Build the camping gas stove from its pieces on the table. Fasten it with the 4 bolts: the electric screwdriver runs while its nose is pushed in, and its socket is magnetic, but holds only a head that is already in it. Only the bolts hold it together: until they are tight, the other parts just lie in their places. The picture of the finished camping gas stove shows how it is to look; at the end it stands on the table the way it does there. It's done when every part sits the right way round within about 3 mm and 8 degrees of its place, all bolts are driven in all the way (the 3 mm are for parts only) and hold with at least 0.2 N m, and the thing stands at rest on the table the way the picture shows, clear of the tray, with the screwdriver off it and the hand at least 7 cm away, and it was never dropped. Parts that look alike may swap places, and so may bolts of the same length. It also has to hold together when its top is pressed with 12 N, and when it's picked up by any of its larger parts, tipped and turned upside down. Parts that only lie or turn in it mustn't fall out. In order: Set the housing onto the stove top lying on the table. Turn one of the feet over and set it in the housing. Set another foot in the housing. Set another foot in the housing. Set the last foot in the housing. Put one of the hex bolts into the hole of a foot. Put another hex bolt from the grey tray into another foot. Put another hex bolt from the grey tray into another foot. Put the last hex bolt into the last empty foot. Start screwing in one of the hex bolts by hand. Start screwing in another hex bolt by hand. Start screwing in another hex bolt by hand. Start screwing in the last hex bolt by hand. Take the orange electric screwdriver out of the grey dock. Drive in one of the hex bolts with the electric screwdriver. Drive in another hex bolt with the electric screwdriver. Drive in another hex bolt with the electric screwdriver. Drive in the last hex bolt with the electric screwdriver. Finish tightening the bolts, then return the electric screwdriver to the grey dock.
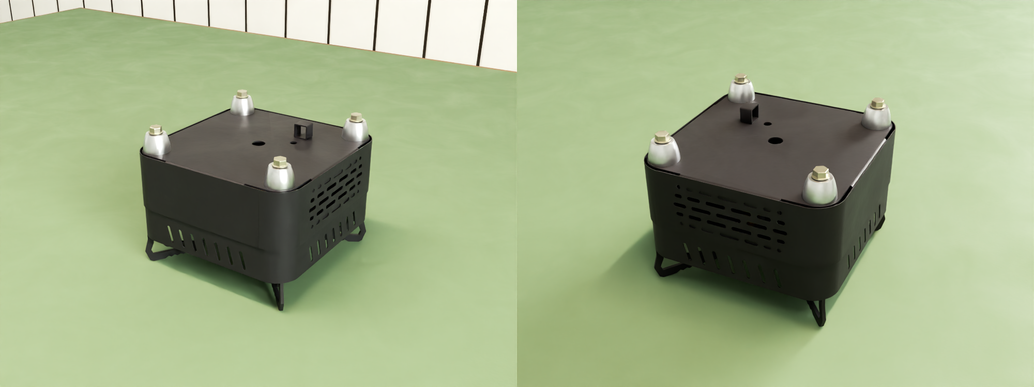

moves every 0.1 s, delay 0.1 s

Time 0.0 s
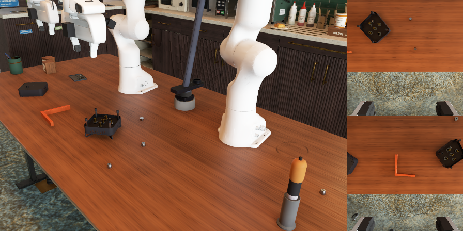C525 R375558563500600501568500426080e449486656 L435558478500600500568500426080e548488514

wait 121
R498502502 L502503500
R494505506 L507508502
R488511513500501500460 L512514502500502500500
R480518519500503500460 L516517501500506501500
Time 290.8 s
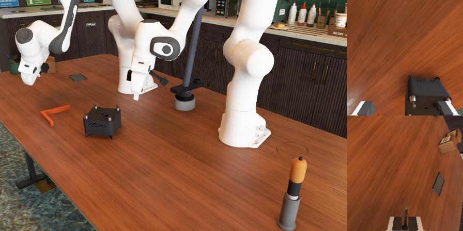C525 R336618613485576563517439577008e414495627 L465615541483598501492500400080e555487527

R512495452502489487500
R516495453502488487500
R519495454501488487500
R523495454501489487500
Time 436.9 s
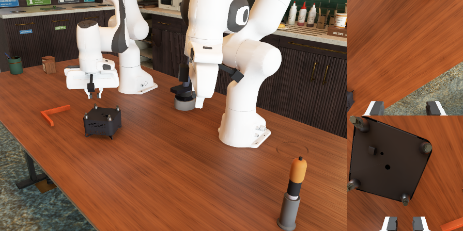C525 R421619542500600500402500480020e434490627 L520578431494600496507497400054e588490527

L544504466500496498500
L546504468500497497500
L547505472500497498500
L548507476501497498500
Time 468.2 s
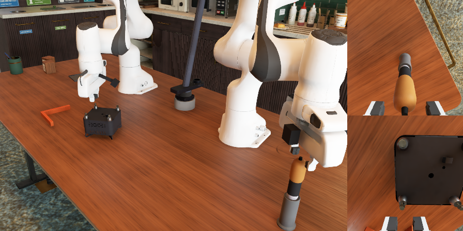C525 R420620540500600500485500401020e437491624 L577602405500600500518500402054e573488504

R485490482500501500500 L499511500
R487492486 L500508500
R491493490499501500500 L500505500
R494496494 L500504500
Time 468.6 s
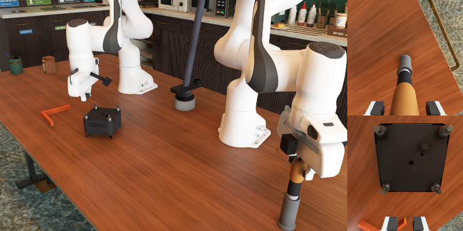C525 R414616532500600501483501401020e435492621 L577608404500600500518500402054e568488499

R497498497
R499500499
L500500500
hold
R500500500
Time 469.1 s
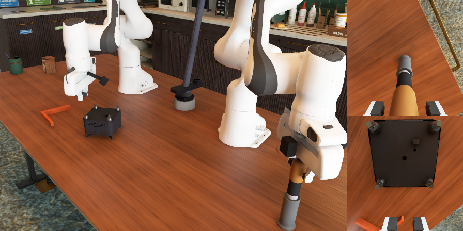C525 R413615531500600500483500401020e435492621 L577609405500600500518500402054e567488499

hold
hold
L500500500500500500494
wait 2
L500500500500500500494
hold
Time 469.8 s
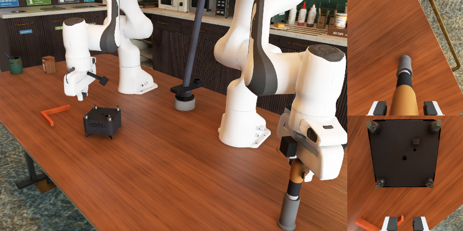C525 R413615531500600500483500401020e435492621 L577609405500600500518500402042e567488499

L500500500500500500494
hold
L500500500500500500494
hold
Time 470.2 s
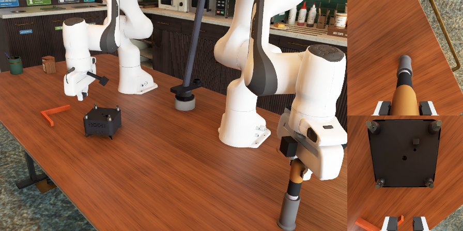C525 R413615531500600500483500401020e435492621 L577609405500600500518500402035e567488499

hold
hold
L500500500500500500494
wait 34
R501502500 L500496500
R503508499 L500489500
R504510499500500498500 L499477500
R504507499499500493500 L499463500
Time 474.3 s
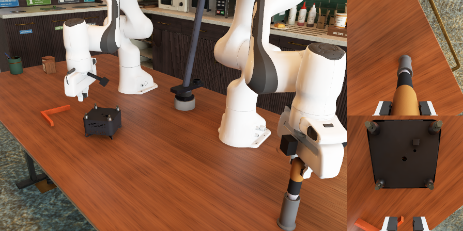C525 R414617531500600500483500401020e434493619 L577606405500600500518500402035e571488503

R503503499498500489497 L499453500
R504503499498500485500 L498448499
R504503499497500483497 L492451500
R505502499497500482500 L482460502
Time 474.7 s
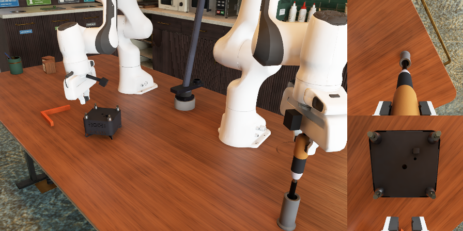C525 R415619530518598497483501401014e432494618 L576587405500600500518500402035e582488516

R505502500497500482497 L470471506500502500500
R504501500497501482500 L459480509500504500500
R504501500497501482497 L452486511500505500500
R505501500497500482500 L449491514501505501500
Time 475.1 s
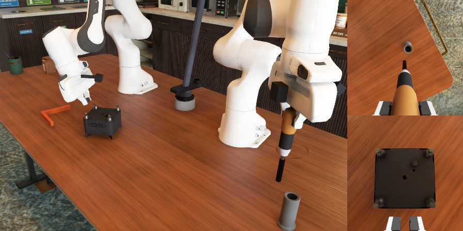C525 R418620530543590493483500401006e428495616 L562575408500600500515500401035e584488521

R504501500497500482500 L448493514501505501500
R504500499497500482500 L448495512500506500500
R504501499497500482500 L448496511500506500500
R504502500497500482500 L449497512500506501500
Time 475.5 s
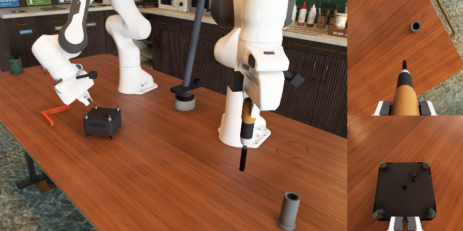C525 R419620530563577489483500401005e423498614 L542573413500600500508500400035e583488521

R503502501497500482500 L451497514500506501500
R503501500497500482500 L451497516500506500500
R504501500498500482500 L451496519500505500500
R504501500498500482500 L451495522500505501500
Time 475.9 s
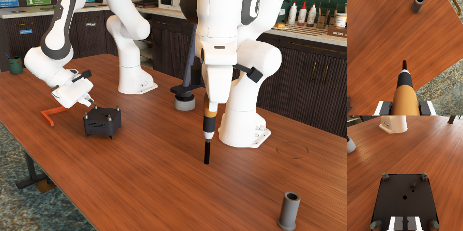C525 R421620529582555486483500401005e414504609 L518572420500600500498500400035e578487518

R503501499497500482500 L453495524500506501500
R502501499497500482500 L455496525500506500500
R504504499498500486500 L458496528500506500500
R506508499499500491500 L460496533501506500500
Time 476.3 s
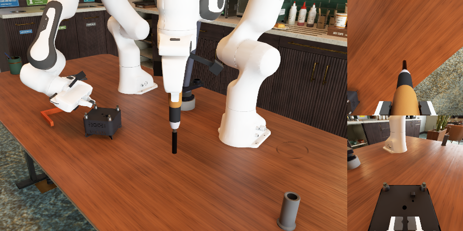C525 R423621529593532484483500401005e405511605 L498570430500600500490500400035e574486517

R508510499499500495500 L461497537501505501500
R505511499 L461498538500505501500
R502509499 L463498538500506500500
L465498539500506500500
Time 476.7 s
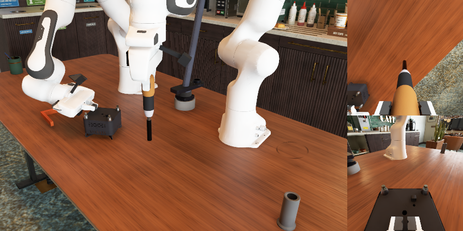C525 R425625528595526484483500401005e403515602 L480569446500600500482500402035e572486517

L468498540500506500500
L471496540500506500500
L473497542501505500500
L474499545501505501500
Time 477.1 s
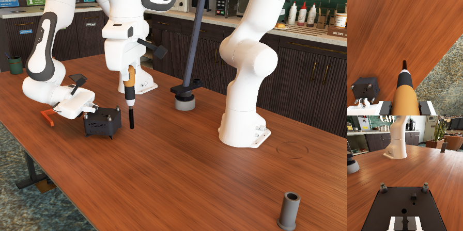C525 R425626528595526484483500401005e403515602 L468569461501600499475500403035e570486518

L476502547500506500500
L477502548500506500500
L477501548501506500500
L477500548501505501500
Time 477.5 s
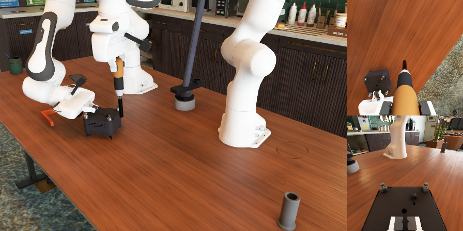C525 R425626528595526484483500401005e403515602 L456569484500600500466500406035e566486519

L477501548500505501500
L477503547500505500500
L479505542500504500500
L482506534
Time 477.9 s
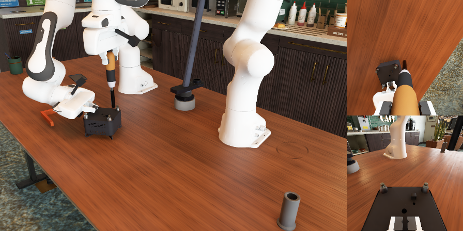C525 R425626528595526484483500401005e403515602 L446571504501600500460500409035e560486520

L487508525
L493510515
L497508507
L499503503
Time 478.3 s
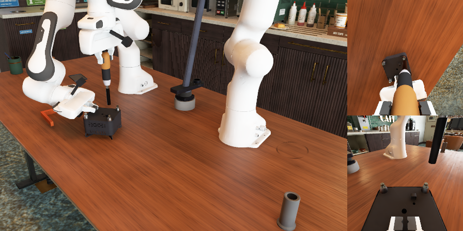C525 R425626528595526484483500401005e403515602 L442574513500600500459500409035e556486520

hold
hold
hold
hold
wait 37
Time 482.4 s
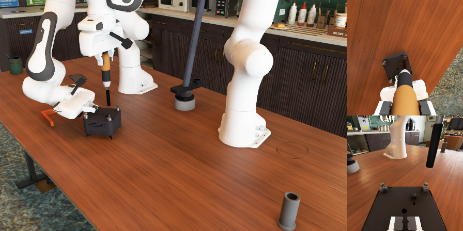C525 R425626529595526484483500401005e403515602 L441575514500600500459500409035e556486520

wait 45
R500501500 L500501500
R499503500 L500504500
R499504500 L500508500
R499504500 L499511501
R500503500 L500512501
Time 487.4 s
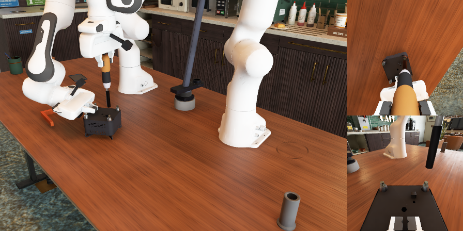C525 R425627528595526484483500401005e403516602 L441577514500600500459500409035e554486520

R500503501 L501511500
L500508499
R500501501 L500505500
R501501500 L500503501
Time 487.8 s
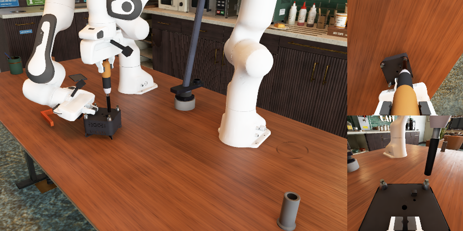C525 R425628529595526484483500401005e402517602 L441582514500600500459500409035e553487520

L499502501
L499503500
L500502500
L500501500
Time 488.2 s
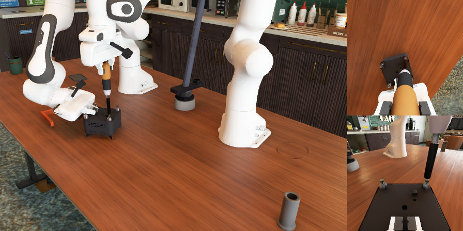C525 R425628529595526484483500401005e402517602 L441584514500600500459500409035e552487520

L500500500
hold
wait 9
L499499499
hold
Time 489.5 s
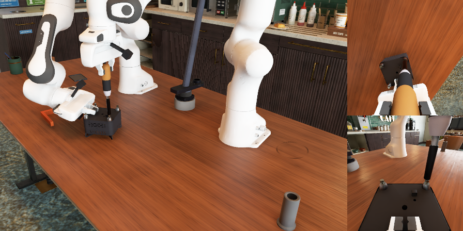C525 R425628529595526484483500401005e402517602 L441584514500600500459500409035e552487520

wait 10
R500501500
R500503500
R500505500
R500506501
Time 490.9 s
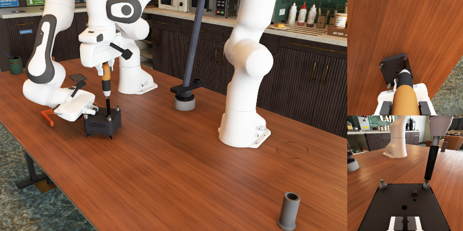C525 R425628528595526484483500401005e402517601 L441584514500600500459500409035e552487519

hold
hold
R500505501
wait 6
Re494502502
hold
L500500500
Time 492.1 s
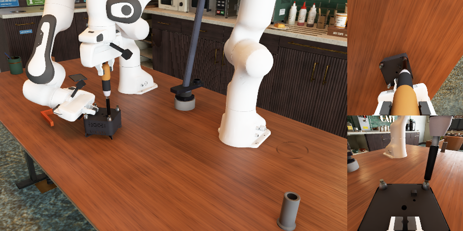C525 R425628528595525484483500401005e401517602 L441584514500600500459500409035e552487519

L500503500
L500506500
L500507500
L500507500
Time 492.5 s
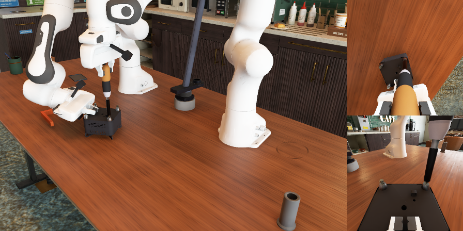C525 R425628528595525484483500401005e401517602 L441585514500600500459500409035e551487519

L500507500
hold
L501506499
L501507499
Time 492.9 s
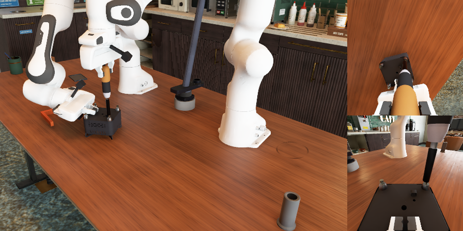C525 R425628528595525484483500401005e401517602 L440586514500600501459501409035e550487519

hold
L501508499
hold
hold
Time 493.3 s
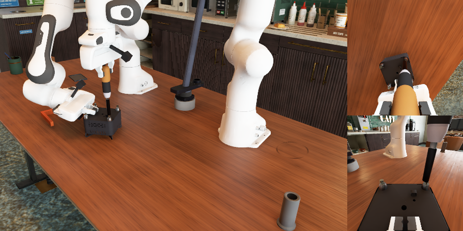C525 R425628528595525484483500401005e401517602 L441586514500600501459501409035e550487519

hold
L500507499
hold
hold
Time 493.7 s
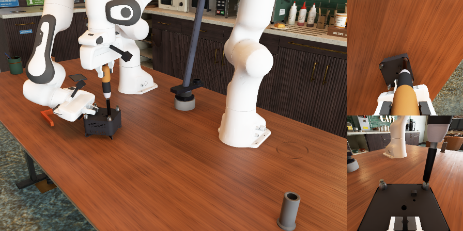C525 R425628528595525484483500401005e401517602 L440586514501600500459500409035e550487519

hold
L502507498499500499500
hold
hold
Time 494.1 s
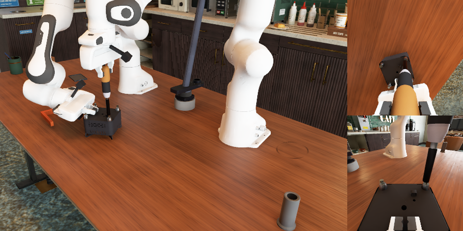C525 R425628528595525484483500401005e401517602 L440586514500600501458501409034e550487519

hold
hold
hold
L501503500
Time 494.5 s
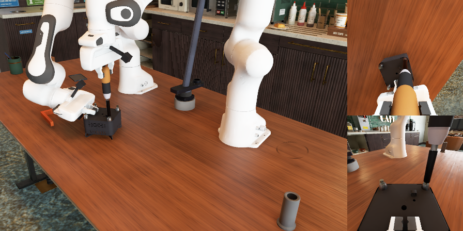C525 R425628528595525484483500401005e401517602 L440586514500600501459501409034e550487519

L501501500
L501497499
L501493499
L501488499
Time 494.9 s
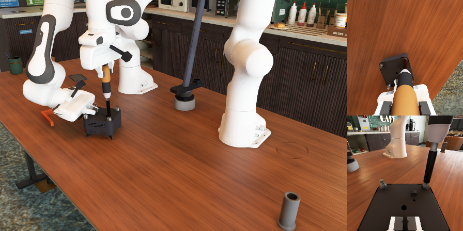C525 R425628528595525484483500401005e401517602 L441586514500600501458500409034e551487519

L500481500
L499481501499500500500
L498484501
L499487501
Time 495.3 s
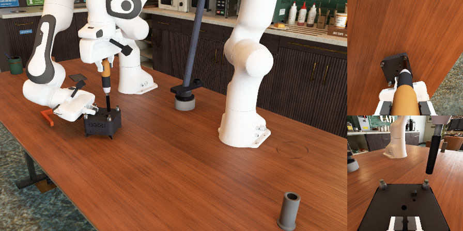C525 R425628528595525484483500401005e401517602 L441580514500600500459500409034e553487520

L500491501
L501494501
hold
hold
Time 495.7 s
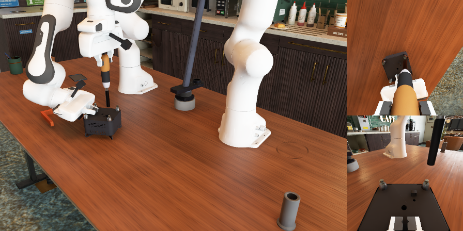C525 R425628528595525484483500401005e401517602 L441575515500600499459499409034e555486520

hold
hold
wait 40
L500501500
L499504500
